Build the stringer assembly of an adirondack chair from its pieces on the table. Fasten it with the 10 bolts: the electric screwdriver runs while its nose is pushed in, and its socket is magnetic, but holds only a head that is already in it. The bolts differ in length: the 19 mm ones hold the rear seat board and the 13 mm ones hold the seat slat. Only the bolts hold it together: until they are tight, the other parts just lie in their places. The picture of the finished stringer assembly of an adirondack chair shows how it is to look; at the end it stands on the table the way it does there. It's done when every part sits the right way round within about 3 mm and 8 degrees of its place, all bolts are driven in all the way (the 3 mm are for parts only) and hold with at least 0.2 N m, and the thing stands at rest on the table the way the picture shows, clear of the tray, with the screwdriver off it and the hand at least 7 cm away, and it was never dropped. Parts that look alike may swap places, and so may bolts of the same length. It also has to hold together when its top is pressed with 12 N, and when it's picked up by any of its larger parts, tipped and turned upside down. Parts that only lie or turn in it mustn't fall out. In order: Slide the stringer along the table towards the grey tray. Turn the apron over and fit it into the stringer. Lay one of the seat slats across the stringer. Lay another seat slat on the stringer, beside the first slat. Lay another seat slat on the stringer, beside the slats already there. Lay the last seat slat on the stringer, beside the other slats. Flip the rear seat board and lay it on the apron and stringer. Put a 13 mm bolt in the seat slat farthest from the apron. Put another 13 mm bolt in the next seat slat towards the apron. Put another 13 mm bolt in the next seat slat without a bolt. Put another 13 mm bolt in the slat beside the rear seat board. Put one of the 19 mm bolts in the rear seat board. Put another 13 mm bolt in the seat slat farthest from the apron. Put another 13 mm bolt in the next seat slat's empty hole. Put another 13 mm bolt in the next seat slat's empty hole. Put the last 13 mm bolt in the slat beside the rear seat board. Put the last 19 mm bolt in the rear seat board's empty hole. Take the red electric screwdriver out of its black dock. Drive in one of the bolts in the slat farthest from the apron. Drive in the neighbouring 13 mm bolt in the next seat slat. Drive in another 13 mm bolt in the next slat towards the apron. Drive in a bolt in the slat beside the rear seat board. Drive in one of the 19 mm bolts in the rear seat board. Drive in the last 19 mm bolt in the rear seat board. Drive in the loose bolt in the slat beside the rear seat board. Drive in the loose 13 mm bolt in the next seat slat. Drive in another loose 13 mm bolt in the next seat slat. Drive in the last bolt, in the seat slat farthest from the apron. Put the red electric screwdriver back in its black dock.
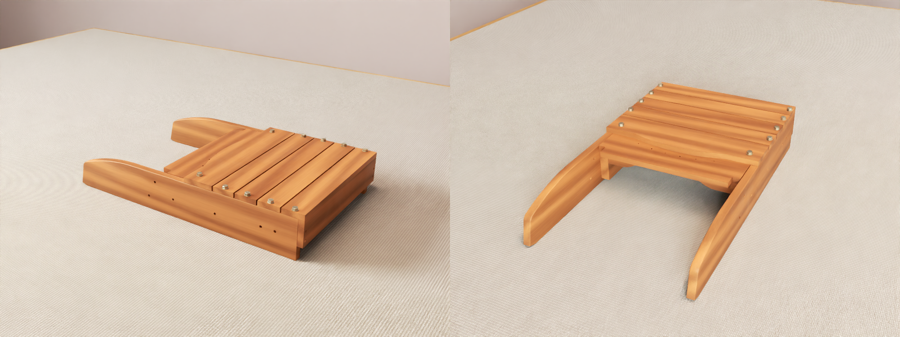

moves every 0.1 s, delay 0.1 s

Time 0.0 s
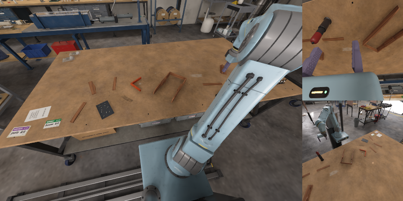C553 R604588372500600500402500480072e562522304

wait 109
R500500500500500500460
R493505494500502500460
R483512487500505500460
R471520484500508500471
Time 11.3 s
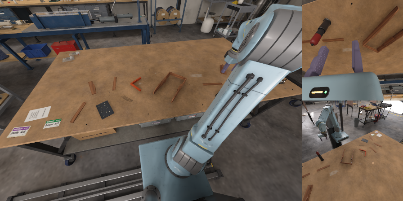C553 R602589371500600500402500481055e561521303

R464526488500511500500
R459528494500512500500
R456528499500512500500
R456527505500512500500
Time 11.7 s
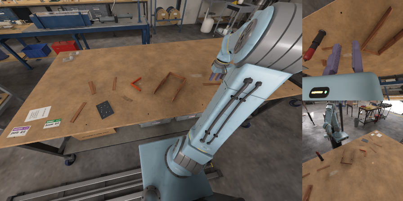C553 R588599366500600500400500496026e554518298

R457527509500511500500
R457527513500511500500
R459524517500511500500
R459523521500510500500
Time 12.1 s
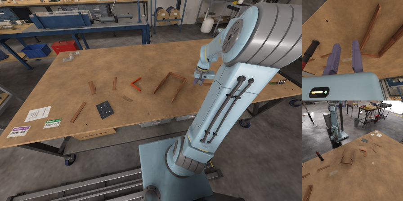C553 R567612370500600500401500515026e550519301

R458524524500510500500
R459523526500510501500
R461521525500509501500
R462520527500509500500
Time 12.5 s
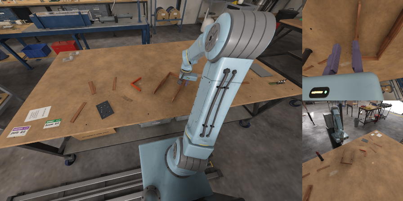C553 R549622381500600500405500530026e546523313

R462520530500509500500
R463519532500508500500
R464518533501508500500
R465517534501508500500
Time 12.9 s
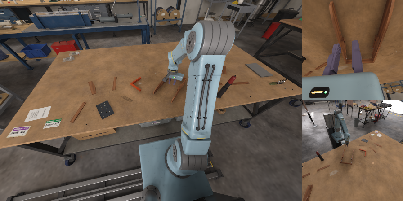C553 R532631394500600499409500542026e539530327

R466518535500507500500
R469517536500506500500
R470517537500506500500
R479517527
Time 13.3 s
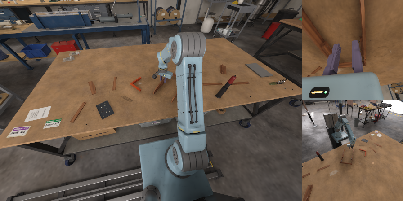C553 R518638409500600499414500551026e530541340

R491519513501502501500
R500513503501501501500
hold
hold
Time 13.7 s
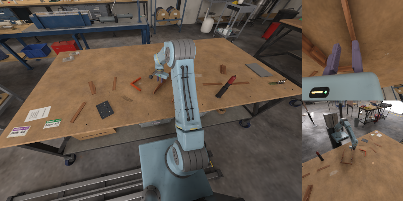C553 R514644414500600500416500554026e527549347

hold
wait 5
R500502501
R502509507
R503517512
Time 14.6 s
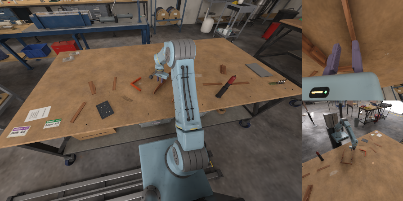C553 R514644414499600500416500554026e527549347

R503521510
R501520506
R501516503
R501511501
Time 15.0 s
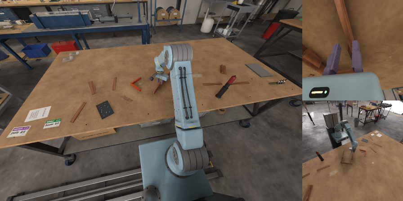C553 R515653418499600500416500554026e527555352

R500506499
hold
hold
hold
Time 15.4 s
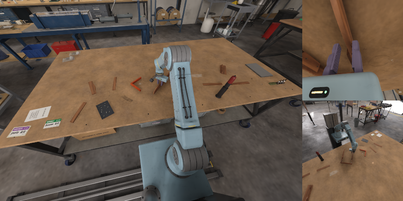C553 R515656418499600500416500554026e527557353

hold
R501502500
R501506499
R501508499
R501507499
R501504499
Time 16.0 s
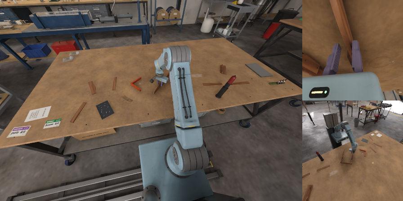C553 R516658418499600500416500554026e527558354

R502502498e503499500
hold
hold
R500500500500500499474
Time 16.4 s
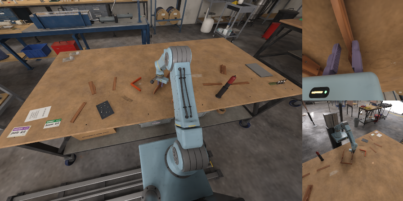C553 R516659418499600500416500554026e527558354

hold
hold
hold
hold
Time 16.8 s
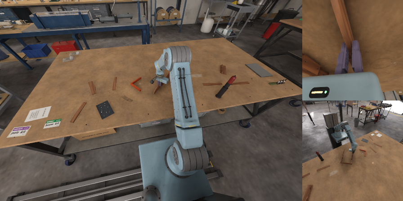C553 R516659418500600500416500554008e527558354

hold
hold
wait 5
R494500497500502500500
R485501492500505500500
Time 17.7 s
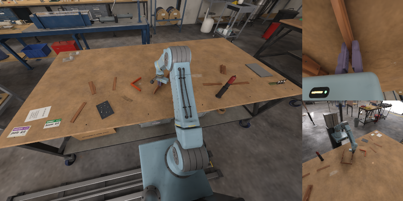C553 R516659417500600500416500554008e527558354

R478501487500507500500
R476501486500507500500
R476501486500507500500
R475501486500508500500
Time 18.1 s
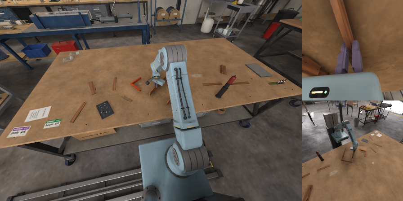C553 R507659413500600500421500562008e522556352

R474500485500508500500
R475500485500508500500
R475499486500508500500
R475499487500508500500
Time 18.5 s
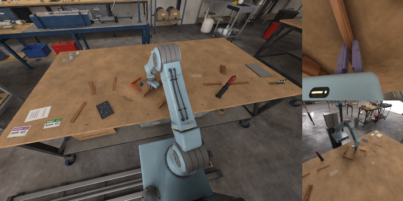C553 R497659406500600500429500570008e514554348

R475500487500507500500
R476500487500507500500
R477500487500508500500
R477500487500508499500e486498492
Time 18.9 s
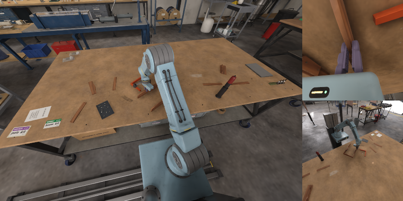C553 R487659401500600500436500577008e507553344

R476500486500507500500
R476500485500507500500
R476500485500508500500
R477500486500508500500
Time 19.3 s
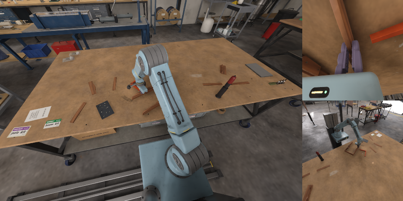C553 R476659394500600500446500584008e500552341

R480500488500506499500
R484500491500505500500
R490500494500504500500
hold
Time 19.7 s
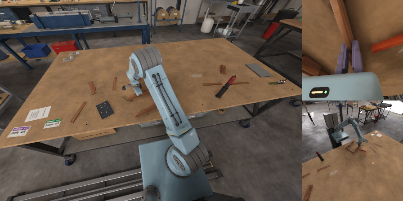C553 R468659390500600500453500588008e494552337

hold
hold
hold
R500500501500500500518
hold
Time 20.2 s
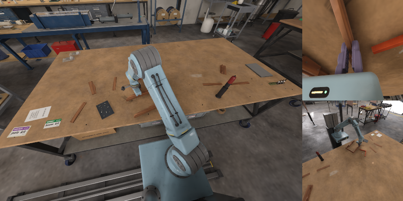C553 R468659389500600500454500589008e494552336

hold
hold
R500498500
R500493501
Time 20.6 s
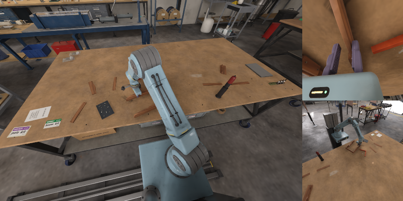C553 R468659389500600500454500589026e494552336

R499485502
R499477501
R499474500
R499479500
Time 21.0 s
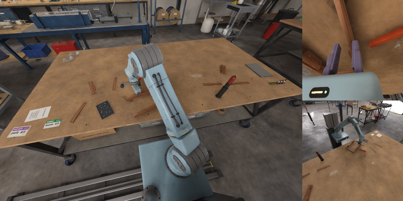C553 R467652390500600500454500589026e495549334

R500487501
hold
hold
R500500500
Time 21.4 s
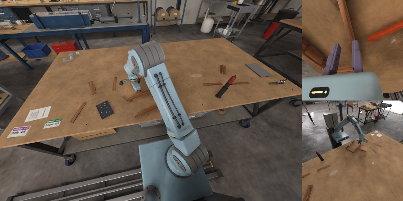C553 R467647390500600500454500589026e496546332

hold
R500500500
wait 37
B500496500
B500488500
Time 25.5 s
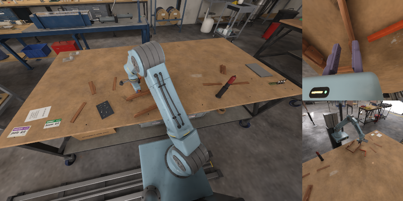C553 R467647390500600500454500589026e496546332

B500478500
B500468500
B500460500
B500452500
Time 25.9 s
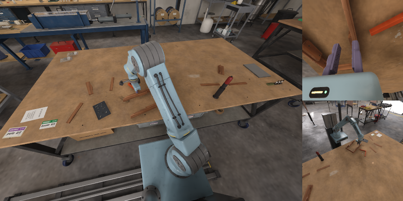C553 R467647390500600500454500589026e496546332

B500447500
B500441500
B499437500
B499434501
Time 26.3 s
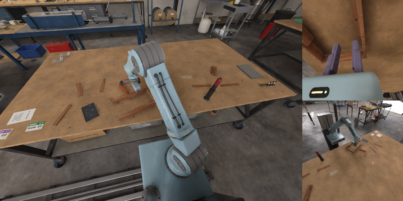C553 R467647390500600500454500589026e496546332

B500433501
B500435500
B500436500
B500438500
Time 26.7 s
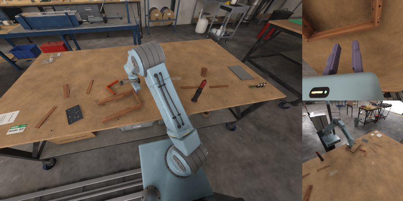C553 R467647390500600500454500589026e496546332

B500442500
B500449500
B499456500
B499463500
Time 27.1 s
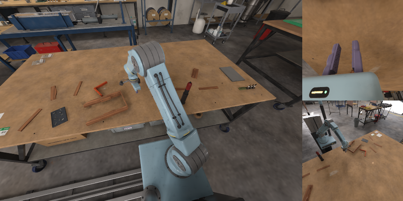C553 R467647390500600500454500589026e496546332

B500471500
B501482500
hold
hold
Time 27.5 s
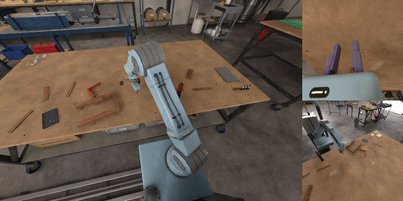C553 R467647390500600500454500589026e496546332

hold
hold
hold
hold
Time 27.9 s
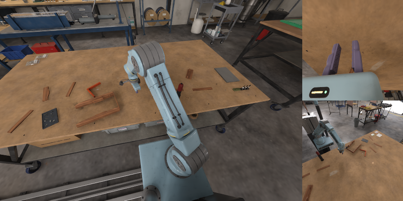C553 R467647390500600500454500589026e496546332

hold
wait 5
R506500503500499499540
R518500509501497498540
R532501516502494497540
